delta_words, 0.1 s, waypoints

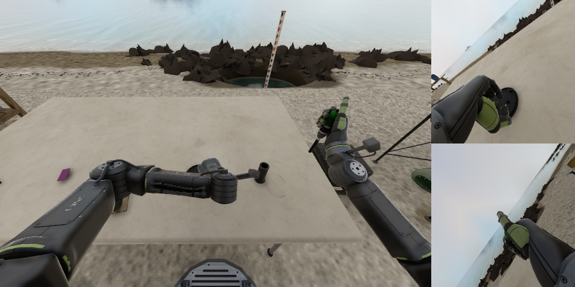R 343 288 448, -54 -19 82, 84 -16 52, 0, tips 66 95 80, 22 45 81, 5 36 71, -11 33 68, -29 47 75. L -9 514 331, -6 98 20, 31 21 -93, 7, tips 17 -30 106, 18 -61 106, 6 -43 73, -10 -40 66, -21 -39 59. Base. Head 0 45. Camera 591, 0 71 71, 100 0 0

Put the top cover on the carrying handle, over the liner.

R left 1 up 1 ccw 1t498501500i500500499m501502499r500501499l500501500 L left 17 down 5 away 7 ccw 23 close 7t501494498i501505499m500500498r500500499l501500498 B500500500 E501500
